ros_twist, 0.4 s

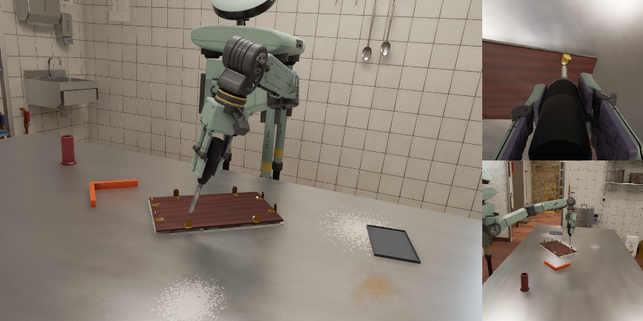R 814 189 160, 2 -27 -96, 76 -62 19, 34. Base. Camera 1494 492 403, -91 -30 -29, -34 94 8

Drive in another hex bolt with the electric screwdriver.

twist: {linear: {x: 0.003, y: -0.010, z: -0.004}, angular: {x: 0.06, y: -0.01, z: 0.01}}
gripper: {position: 0.000}
cmd_vel: {linear: {x: 0.000, y: 0.000}, angular: {z: 0.000}}
